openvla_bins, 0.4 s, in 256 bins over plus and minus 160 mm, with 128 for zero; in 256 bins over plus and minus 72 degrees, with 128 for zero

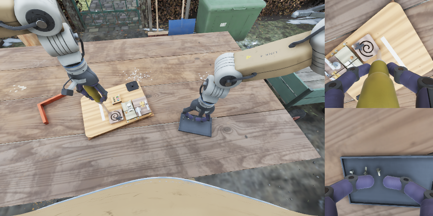R 146 53 639, -11 51 85, 95 31 -6, 12, tips 0 -15 130, 0 14 130. L -255 -37 532, -1 55 84, -98 -16 9, 21, tips 0 19 145, 0 -19 146. Base. Head 0 57. Camera 583, 0 -54 -84

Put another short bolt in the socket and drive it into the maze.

128 128 128 128 128 128 24 128 128 128 128 128 128 128 130 130 128 128 128 13 128 128 128 128 128 128 128 128 128 128 128
